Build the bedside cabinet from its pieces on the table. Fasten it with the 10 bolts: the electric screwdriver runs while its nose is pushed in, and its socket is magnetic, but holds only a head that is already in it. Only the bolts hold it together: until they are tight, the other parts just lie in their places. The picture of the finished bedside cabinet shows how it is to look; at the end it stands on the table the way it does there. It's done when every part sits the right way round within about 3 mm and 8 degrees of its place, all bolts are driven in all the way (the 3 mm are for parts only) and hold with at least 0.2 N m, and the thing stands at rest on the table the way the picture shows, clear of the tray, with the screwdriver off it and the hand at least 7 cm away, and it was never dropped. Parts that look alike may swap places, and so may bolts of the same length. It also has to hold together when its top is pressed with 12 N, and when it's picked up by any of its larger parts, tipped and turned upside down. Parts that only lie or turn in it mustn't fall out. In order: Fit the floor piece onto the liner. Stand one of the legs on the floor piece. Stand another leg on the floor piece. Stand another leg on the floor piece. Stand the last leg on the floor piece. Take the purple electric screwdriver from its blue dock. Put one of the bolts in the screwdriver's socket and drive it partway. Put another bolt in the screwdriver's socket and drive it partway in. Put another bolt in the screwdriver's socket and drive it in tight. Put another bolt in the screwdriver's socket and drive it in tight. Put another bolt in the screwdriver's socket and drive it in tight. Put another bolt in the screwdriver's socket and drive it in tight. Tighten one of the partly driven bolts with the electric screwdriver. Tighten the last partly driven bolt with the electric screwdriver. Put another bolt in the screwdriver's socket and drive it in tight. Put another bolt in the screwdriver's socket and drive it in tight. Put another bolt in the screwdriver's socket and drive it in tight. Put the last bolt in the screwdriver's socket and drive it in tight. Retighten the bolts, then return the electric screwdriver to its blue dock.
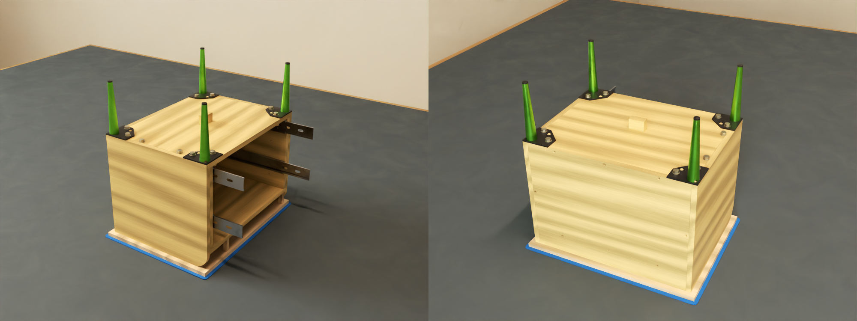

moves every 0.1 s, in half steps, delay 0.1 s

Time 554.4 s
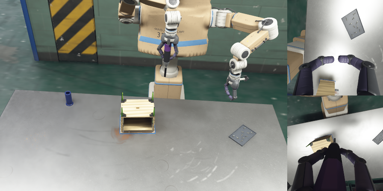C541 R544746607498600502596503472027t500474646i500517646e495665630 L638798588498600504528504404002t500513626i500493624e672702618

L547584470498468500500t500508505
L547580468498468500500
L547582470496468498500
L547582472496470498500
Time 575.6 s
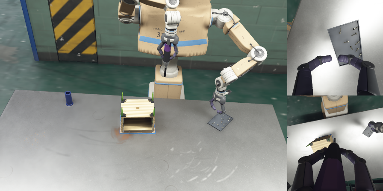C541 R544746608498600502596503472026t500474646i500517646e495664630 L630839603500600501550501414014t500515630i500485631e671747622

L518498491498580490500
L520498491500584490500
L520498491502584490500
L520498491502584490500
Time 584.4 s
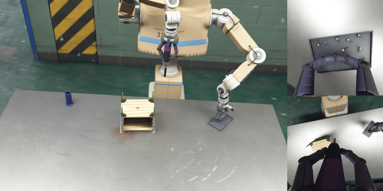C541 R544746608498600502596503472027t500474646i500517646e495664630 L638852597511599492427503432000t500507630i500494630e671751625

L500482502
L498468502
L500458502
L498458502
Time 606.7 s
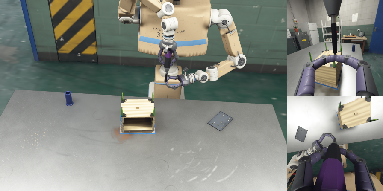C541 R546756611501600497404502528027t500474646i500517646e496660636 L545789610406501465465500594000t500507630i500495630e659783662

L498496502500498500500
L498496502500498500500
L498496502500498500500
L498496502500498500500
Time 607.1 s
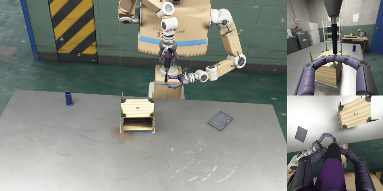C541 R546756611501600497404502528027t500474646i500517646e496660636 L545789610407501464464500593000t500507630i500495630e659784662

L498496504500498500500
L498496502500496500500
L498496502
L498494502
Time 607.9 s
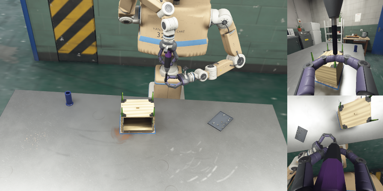C541 R546756611501600497404502528027t500474646i500517646e496660637 L545788610408501461461500592000t500507630i500495630e658784664

L498498502500496500500
hold
L498496502
L498496502498498500500
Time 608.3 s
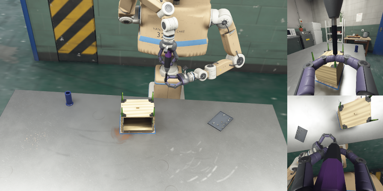C541 R546756611501600497404502528027t500474646i500517646e496660636 L545788610409501459459499591000t500507630i500495630e658784665

hold
L498498502500498500500
hold
L498496504500496500500
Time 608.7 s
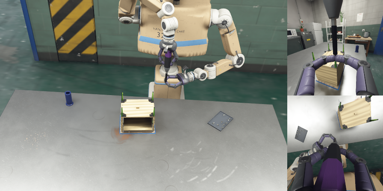C541 R546756611501600497404502528027t500474646i500517646e496660637 L545788610409500458458500591000t500507630i500495630e658785666

hold
L498498502
L498498502500498500500
hold
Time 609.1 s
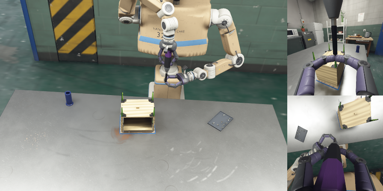C541 R546756611501600497404502528027t500474646i500517646e496660637 L545788610410500457457500590000t500507630i500495630e657785667

L500502502500504498500
L500510502500508500500
L500522500500508500500
L498526502
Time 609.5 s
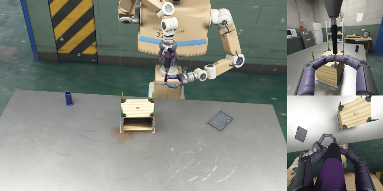C541 R546756611501600497404502528027t500474646i500517646e496660636 L545790610409500459459500591000t500507630i500494631e658785666

L498514502i500503499
L498506504t500498499i500505497
L498500502
hold
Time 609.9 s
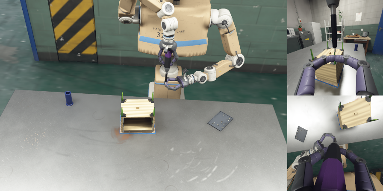C541 R546756611501600497404502528027t500474646i500517646e496660636 L545793610408501460460500592000t500506629i500496630e657785666

Le458520554
hold
hold
hold
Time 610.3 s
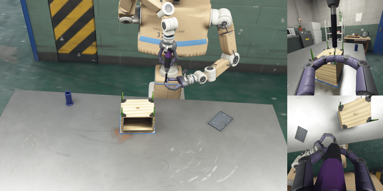C541 R546756611501600497404502528027t500474646i500517646e496660636 L545793610408501460460500592000t500506629i500496630e652787673

hold
hold
hold
hold
hold
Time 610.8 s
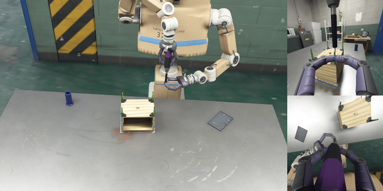C541 R546756611501600497404502528027t500474646i500517646e496660636 L545793610408501460460500592000t500506629i500496630e652787673

hold
hold
hold
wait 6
Ri500462477
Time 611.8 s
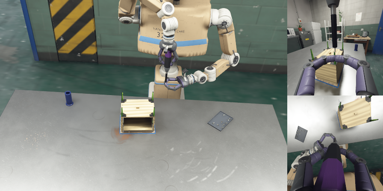C541 R546756611501600497404502528027t500474646i500517646e496660636 L545793610408501460460500592000t500506629i500496630e652787673

hold
hold
hold
hold
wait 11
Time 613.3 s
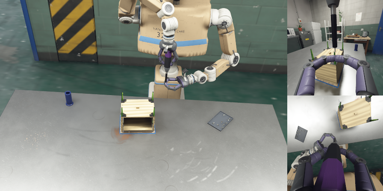C541 R546756611501600497404502528027t500474646i500517646e496660636 L545793610408501460460500592000t500506629i500496630e652787673

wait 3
R492492500 L510500508t500498499i500503498
R482484493500498498500 L533504517t500501500i500500499
R461484482 L559510522t500505501i500494500
R435492469500496500500 L581520519t500506501i500493500
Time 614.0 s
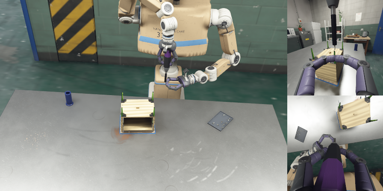C541 R545755610502600497404503528027t500474646i500517646e495659637 L548793611408501460460500592000t500506629i500496630e655786674

R416500457500494500500 L592530504t500506501i500493501
R410502454500494500500e441512484 L597536482
R408502452500494500500 L597540468496502498500t500503500i500496500
R406502450500494500500e437526477 L591540466488504493500
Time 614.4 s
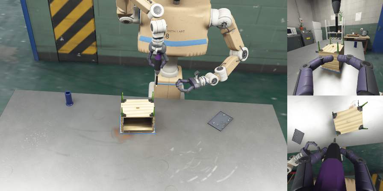C541 R530755602503600498403503524027t500474646i500517646e484660635 L566799612408501460460500592008t500513630i500488631e667780677

R404502450500494502500e433536473 L577534471471510481500
R406502450500494502500e437542473 L557524478449516466500
R410502452498494502500e447540478 L541516484432522457500
R410502452498494500500e455536482 L536514488424524455500
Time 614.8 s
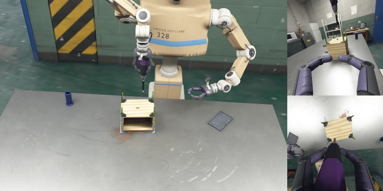C541 R511757591503600498402503520027t500474646i500517646e470667630 L582807606406506466468523592013t500515630i500486630e675774669

R412506456500494500500 L536512488420524459500
R418514459500494502500e471536481 L535512486420524463500
R430528465498494502500 L535512484416526465500
R449544474498494502500 L535512484419528469500
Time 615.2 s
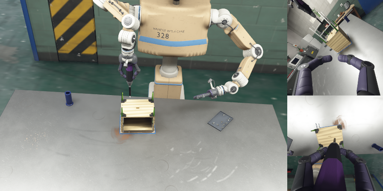C541 R493759582503600499401503516027t500474646i500517646e462674627 L589812604405517475496574567013t500515630i500486630e681766660

R467552481e485546475 L537514486417528469500
R482556491500496500500 L537514486415528470500
R492550498 L535514486417530471500
R496544502498496500500 L535514484417532471500
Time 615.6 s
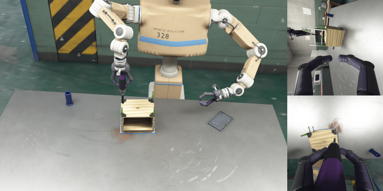C541 R485770577503600499401503513027t500474646i500517646e457683623 L597817601405525481523596513013t500515630i500486630e684761654

R500530504 L537516484419532471500
L537516486419534471500
L537516486419536469500
R500494502 L536514488421536467500
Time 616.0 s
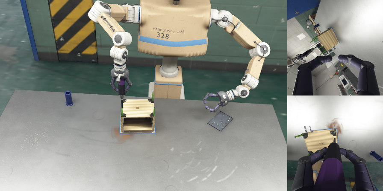C541 R484778577502600498401502511027t500474646i500517646e456687621 L606822597407534486537580452013t500515630i500486630e685756649

L536514488422540465500
L534512489426542463500
L532512489430544459500
L530510491434546457500
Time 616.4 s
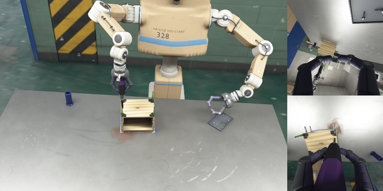C541 R484778577502600498401503511027t500474646i500517646e456687621 L614826593413548488530532410013t500515630i500486630e687751645

L530510489438550451500
L530510489446552444500
L526508489455554440500
L524508489463556435500
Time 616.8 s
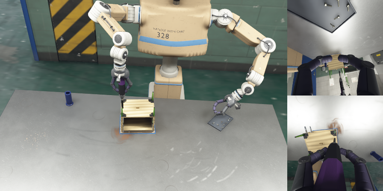C541 R484778577502600498401503511027t500474646i500517646e456687621 L622829589430570490500485401013t500515630i500486630e688745642

L520508491471554433500
L518508491475554427500
L514512493481554425500e438490417
L506518496489554424500
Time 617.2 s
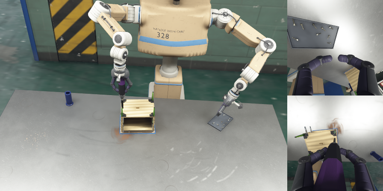C541 R484778577502600498401503511027t500474646i500517646e456687621 L627831586465593492452475416013t500515630i500486630e683741632

L500526496495546434500
L496536498498532452500
L498534504499516472500
L498518506
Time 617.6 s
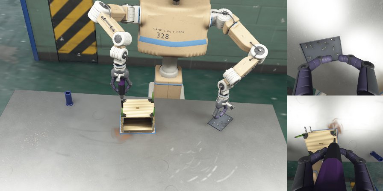C541 R484778577502600498401503511027t500474646i500517646e456687621 L629836584505599491422498437013t500515630i500486630e668742617

hold
hold
hold
hold
